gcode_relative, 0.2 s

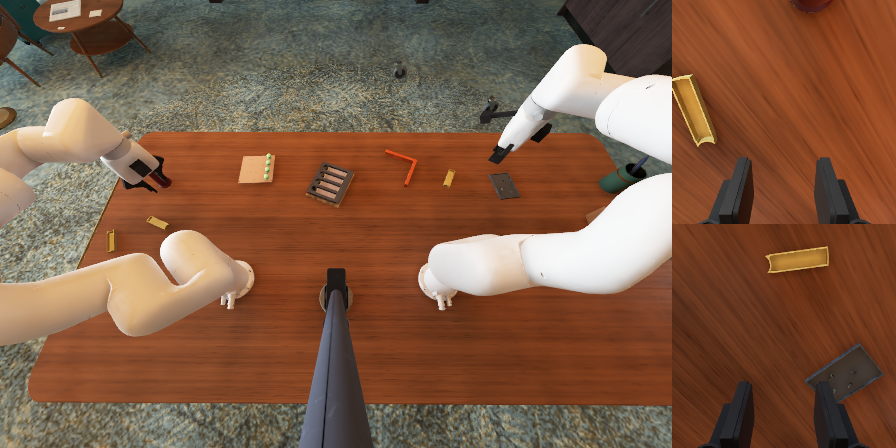R 406 -495 219, 0 1 -100, 84 -54 -1, 38. L 347 588 139, 0 0 -100, 83 -56 0, 38. Camera -100 0 786, 42 0 -91, 0 -100 0

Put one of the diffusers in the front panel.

T1 G91 G1 X-16.1 Y-33.7 Z-11.6 A-0.3 B0.1 C-14.8 S37.6
T2 G91 G1 X-35.4 Y21.6 Z-18.3 A0.0 B-0.1 C5.7 S38.2
